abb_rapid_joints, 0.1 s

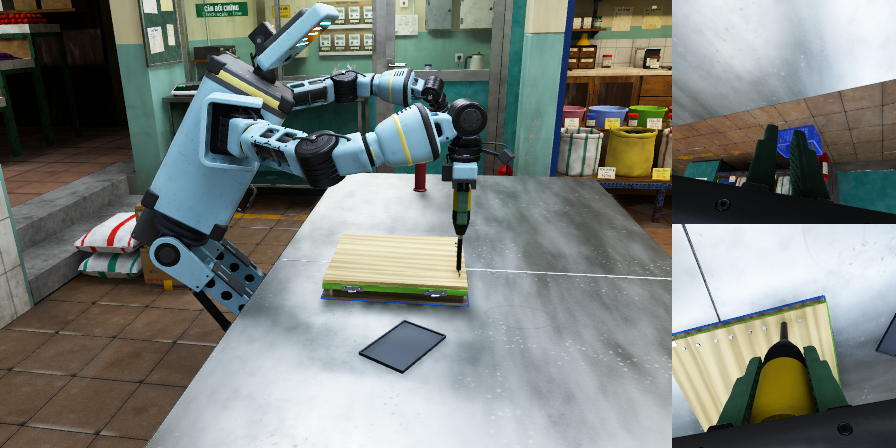R joints 112 59 -57 59 -108 108 11, 560 -574 177, 0 -1 -100, -26 -97 1, 37. L joints 132 16 -110 42 -100 72 -112, 774 294 175, 40 34 -85, -64 77 0, 13. Torso joints 344. Base. Camera 215 -1663 563, 7 94 -34, 100 -8 -3
T_ROB_R: MoveAbsJ [111.9,58.6,-57.5,58.6,-108.0,108.0,10.7], vmax, fine, tool0;
T_ROB_R: g_MoveTo 37.1;
T_ROB_L: MoveAbsJ [131.7,16.4,-110.2,42.3,-99.9,72.5,-111.7], vmax, fine, tool0;
T_ROB_L: g_MoveTo 13.0;
Set_torso [343.6];
Set_base [0.0,0.0,0.0];

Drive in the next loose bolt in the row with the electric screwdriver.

T_ROB_R: MoveAbsJ [111.5,58.6,-57.5,58.3,-107.7,107.6,10.5], vmax, fine, tool0;
T_ROB_R: g_MoveTo 0.3;
T_ROB_L: MoveAbsJ [131.7,16.2,-110.2,42.0,-99.8,72.5,-111.8], vmax, fine, tool0;
Set_base [0.0,0.1,0.0];
